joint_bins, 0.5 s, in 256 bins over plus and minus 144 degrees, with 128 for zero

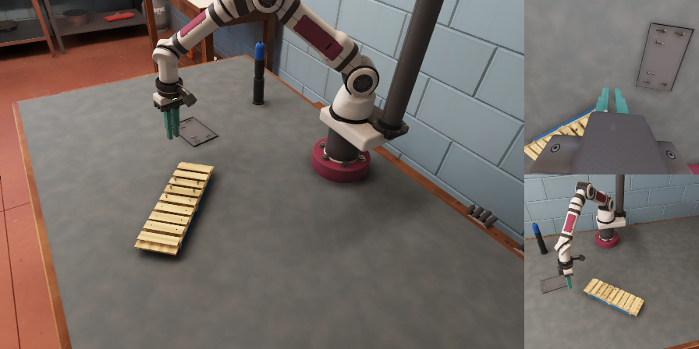R joints 33 47 81 -17 56 31, 412 -279 80, 4 -7 -100, -98 -22 -3, 10. Camera 667 580 685, -42 -63 -66, -85 53 4

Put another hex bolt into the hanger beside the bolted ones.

139 130 127 127 125 72 32
